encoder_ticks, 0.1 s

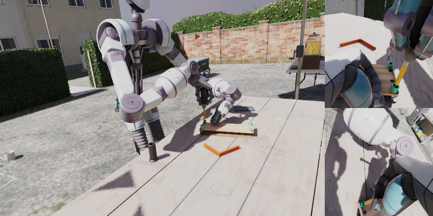R joints 47 27 -68 125 38 -81 20, 414 104 940, -3 -10 -99, 50 86 -11, 18, tips 23 40 153, 33 75 153, 7 81 154. L joints 23 37 -33 93 91 -74 -27, 461 116 804, -56 -32 -77, -50 87 0, 0, tips 24 -49 133, 28 -65 135, 9 -55 81. Torso joints 567. Base. Camera 1056 -1065 1352, -61 73 -31, 78 61 -11
2579,2355,1280,3474,2477,1127,2281,18,23,40,153,33,75,153,7,81,154,2311,2467,1668,3106,3081,1201,1743,0,24,-49,133,28,-65,135,9,-55,81,567,0,0,2048

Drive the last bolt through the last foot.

2575,2356,1277,3471,2472,1133,2278,3,22,64,145,32,69,151,7,60,143,2311,2467,1668,3107,3081,1201,1744,1,25,-51,132,29,-62,133,9,-55,81,568,0,0,2048
